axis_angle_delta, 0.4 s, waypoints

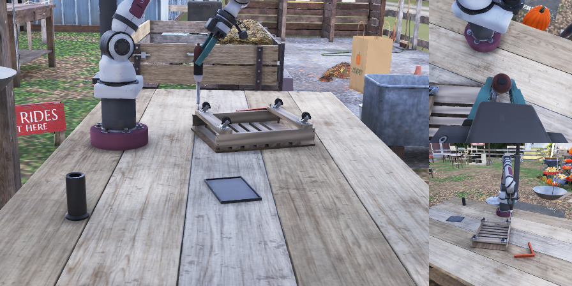R 227 163 226, -55 -16 -82, -28 96 0, 29. Camera 271 -1607 475, 1 96 -28, 100 0 2

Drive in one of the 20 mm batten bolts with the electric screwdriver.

position: 0.1 0.0 -0.5; rotation: -0.73 0.65 0.21 0.1; gripper: 0.0
